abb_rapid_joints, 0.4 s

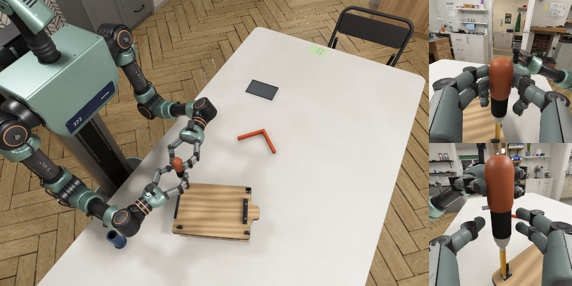R joints 6 2 103 89 -79 19, 487 -20 217, 19 98 0, 98 -19 0, 43, tips 0 -31 145, 12 30 146, -12 30 146. L joints 11 -3 109 80 -85 30, 489 -7 267, 16 -99 -6, -99 -16 1, 27, tips 0 23 145, 12 -22 146, -12 -21 146. Torso joints 671. Base. Camera 869 -334 1088, -32 46 -83, 86 51 -5
T_ROB_R: MoveAbsJ [5.8,2.5,102.8,89.2,-79.0,18.9], vmax, fine, tool0;
T_ROB_R: g_MoveTo 43.4;
T_ROB_R: Set_thumb [0.0,-30.9,145.3];
T_ROB_R: Set_index [11.5,29.6,146.3];
T_ROB_R: Set_middle [-11.5,29.7,146.2];
T_ROB_L: MoveAbsJ [11.0,-3.1,108.5,80.0,-84.6,30.2], vmax, fine, tool0;
T_ROB_L: g_MoveTo 27.3;
T_ROB_L: Set_thumb [0.0,22.9,144.6];
T_ROB_L: Set_index [11.5,-21.6,146.1];
T_ROB_L: Set_middle [-11.5,-21.4,146.4];
Set_torso [671.2];
Set_base [0.0,0.0,0.0];

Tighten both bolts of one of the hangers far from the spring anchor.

T_ROB_R: MoveAbsJ [8.0,1.6,100.5,87.9,-79.4,18.9], vmax, fine, tool0;
T_ROB_R: g_MoveTo 33.0;
T_ROB_R: Set_thumb [0.0,-24.3,145.3];
T_ROB_R: Set_index [11.5,24.1,146.3];
T_ROB_R: Set_middle [-11.5,24.2,146.2];
T_ROB_L: MoveAbsJ [12.8,-2.2,106.0,80.8,-84.2,29.5], vmax, fine, tool0;
T_ROB_L: g_MoveTo 12.4;
T_ROB_L: Set_thumb [0.0,-8.1,129.5];
T_ROB_L: Set_index [11.5,4.4,135.3];
T_ROB_L: Set_middle [-11.5,6.4,133.5];
Set_base [0.1,0.1,0.0];
